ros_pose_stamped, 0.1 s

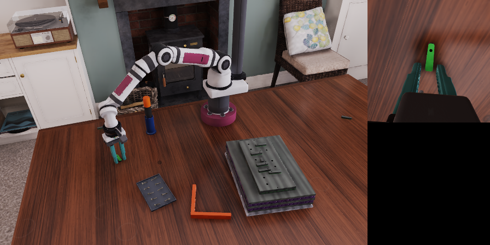R 178 -491 776, 0 0 -100, -33 94 0, 23. Camera 1127 -416 1604, -79 17 -59, 25 97 -5
pose: {position: {x: 0.1784, y: -0.4905, z: 0.7760}, orientation: {x: 0.169, y: -0.986, z: 0.000, w: 0.000}}
gripper: {position: 0.0235}

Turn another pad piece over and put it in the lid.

pose: {position: {x: 0.1784, y: -0.4900, z: 0.7738}, orientation: {x: 0.168, y: -0.986, z: 0.000, w: 0.001}}
